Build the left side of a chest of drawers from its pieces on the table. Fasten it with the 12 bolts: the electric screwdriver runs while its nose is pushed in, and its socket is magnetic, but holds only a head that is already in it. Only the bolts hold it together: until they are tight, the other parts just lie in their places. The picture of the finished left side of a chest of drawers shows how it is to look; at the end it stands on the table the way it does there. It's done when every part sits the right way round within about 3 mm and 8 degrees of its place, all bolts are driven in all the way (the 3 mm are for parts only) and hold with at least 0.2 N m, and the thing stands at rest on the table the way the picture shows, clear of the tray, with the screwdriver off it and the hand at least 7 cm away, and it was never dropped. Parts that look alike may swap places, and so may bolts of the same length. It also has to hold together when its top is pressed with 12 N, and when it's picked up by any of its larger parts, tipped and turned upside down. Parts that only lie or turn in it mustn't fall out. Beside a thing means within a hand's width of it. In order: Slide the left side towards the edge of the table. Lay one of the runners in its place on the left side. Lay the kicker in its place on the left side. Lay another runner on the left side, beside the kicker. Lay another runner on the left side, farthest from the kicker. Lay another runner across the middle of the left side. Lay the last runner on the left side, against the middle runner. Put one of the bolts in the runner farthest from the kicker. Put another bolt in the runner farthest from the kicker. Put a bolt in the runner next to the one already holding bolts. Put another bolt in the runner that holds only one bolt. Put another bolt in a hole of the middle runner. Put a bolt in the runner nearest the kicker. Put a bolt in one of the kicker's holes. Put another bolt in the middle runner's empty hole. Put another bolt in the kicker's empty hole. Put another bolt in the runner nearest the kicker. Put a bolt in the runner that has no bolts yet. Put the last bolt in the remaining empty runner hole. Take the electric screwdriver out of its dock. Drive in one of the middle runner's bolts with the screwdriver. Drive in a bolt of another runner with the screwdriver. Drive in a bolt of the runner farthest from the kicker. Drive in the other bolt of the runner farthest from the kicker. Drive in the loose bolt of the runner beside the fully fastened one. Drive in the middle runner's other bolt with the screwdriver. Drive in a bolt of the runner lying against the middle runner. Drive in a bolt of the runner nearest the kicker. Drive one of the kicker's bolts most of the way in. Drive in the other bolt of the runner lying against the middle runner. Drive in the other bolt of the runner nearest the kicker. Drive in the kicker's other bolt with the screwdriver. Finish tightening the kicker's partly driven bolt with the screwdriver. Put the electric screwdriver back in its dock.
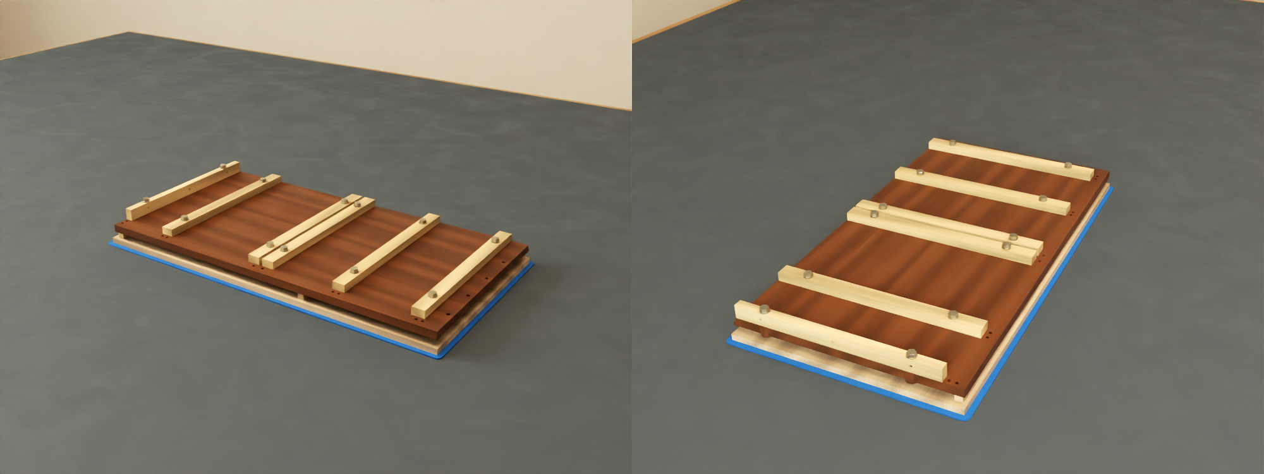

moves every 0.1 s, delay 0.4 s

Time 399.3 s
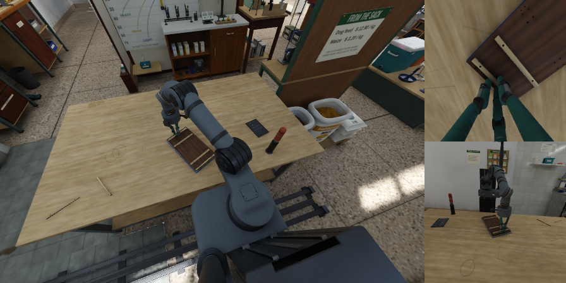C556 R438691398500600500568500427018e471585361

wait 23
R500502500
R500504500
R500505500
R500505500
R500500500
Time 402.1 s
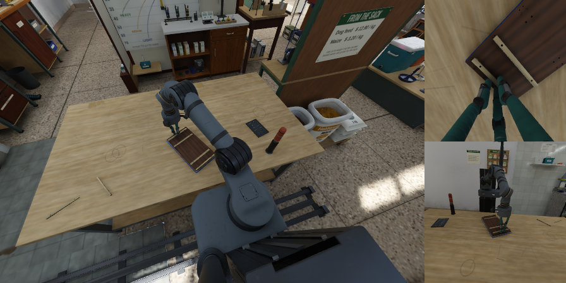C556 R438692398500600500568500427018e471585361

hold
hold
hold
hold
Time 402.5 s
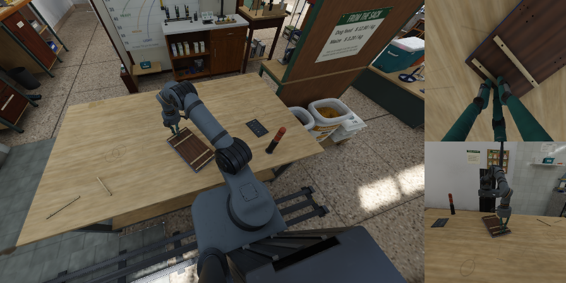C556 R438692398500600500568500427018e471586362

hold
hold
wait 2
R500500500500500500515
R500500500500500500509
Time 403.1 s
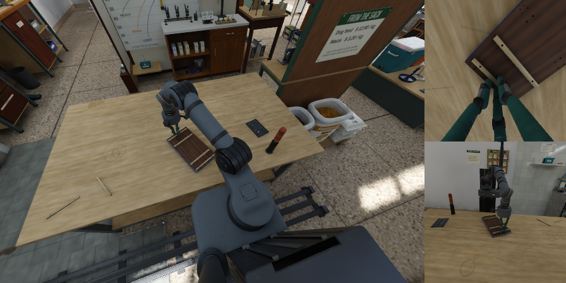C556 R438692398500600500568500427018e471586361

hold
hold
R500498500
R500494500
R500490500
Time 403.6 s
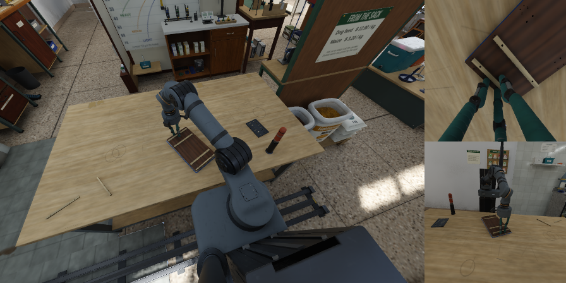C556 R438692398500600500568500427027e471586361

R499489500
R496487497500500500529
R490483494
R486481491
